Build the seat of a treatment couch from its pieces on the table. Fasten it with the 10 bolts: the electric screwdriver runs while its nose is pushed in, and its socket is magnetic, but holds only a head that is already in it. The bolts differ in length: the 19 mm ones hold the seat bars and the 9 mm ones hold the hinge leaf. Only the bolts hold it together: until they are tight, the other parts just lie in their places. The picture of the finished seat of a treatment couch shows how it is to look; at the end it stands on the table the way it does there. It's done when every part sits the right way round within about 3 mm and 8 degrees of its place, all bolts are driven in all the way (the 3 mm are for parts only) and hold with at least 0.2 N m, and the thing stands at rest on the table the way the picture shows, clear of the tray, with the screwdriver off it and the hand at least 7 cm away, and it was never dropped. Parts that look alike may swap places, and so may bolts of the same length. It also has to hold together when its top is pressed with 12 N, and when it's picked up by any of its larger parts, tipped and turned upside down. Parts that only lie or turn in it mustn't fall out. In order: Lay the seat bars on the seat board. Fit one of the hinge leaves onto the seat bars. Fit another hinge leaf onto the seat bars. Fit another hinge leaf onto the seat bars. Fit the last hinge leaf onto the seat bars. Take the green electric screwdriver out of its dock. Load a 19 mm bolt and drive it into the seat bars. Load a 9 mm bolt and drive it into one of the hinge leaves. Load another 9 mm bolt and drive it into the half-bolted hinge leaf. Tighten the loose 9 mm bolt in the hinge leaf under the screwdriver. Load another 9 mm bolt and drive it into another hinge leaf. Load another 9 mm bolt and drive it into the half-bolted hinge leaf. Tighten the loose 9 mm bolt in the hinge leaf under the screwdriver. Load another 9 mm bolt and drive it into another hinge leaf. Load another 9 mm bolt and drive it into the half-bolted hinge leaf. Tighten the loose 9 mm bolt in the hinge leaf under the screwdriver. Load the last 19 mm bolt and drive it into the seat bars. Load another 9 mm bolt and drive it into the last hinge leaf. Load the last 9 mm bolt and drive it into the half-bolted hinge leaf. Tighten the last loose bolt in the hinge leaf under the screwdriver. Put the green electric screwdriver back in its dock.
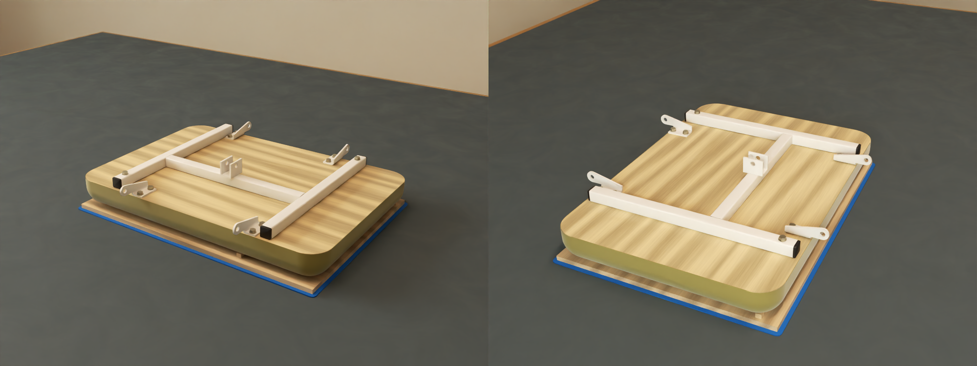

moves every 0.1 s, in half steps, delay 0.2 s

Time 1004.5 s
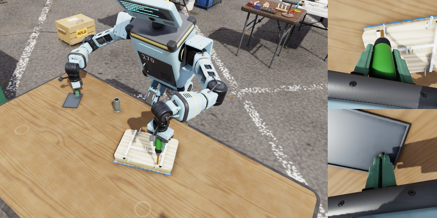C541 R372771586500600500457500590003e385711662 L511723441500600501417500556033e573673485

hold
R500500500500500500505
hold
hold
hold
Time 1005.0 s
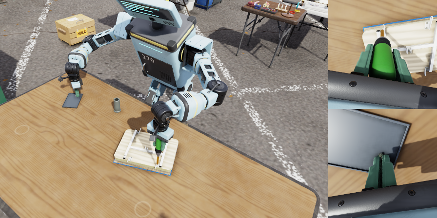C541 R372771586500600500457500590006e385711662 L511723441500600501417500556033e573673485

hold
hold
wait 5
R501500503500500500504
R501500503500500500504
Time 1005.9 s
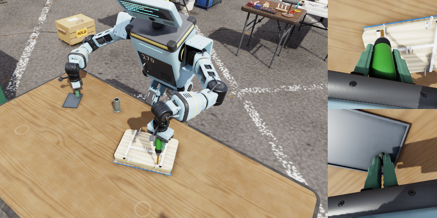C541 R372771586500600500457500590006e385711662 L511723441500600501417500556033e573673485

R500500500500500500503
R498500499500500500497
R500500500
hold
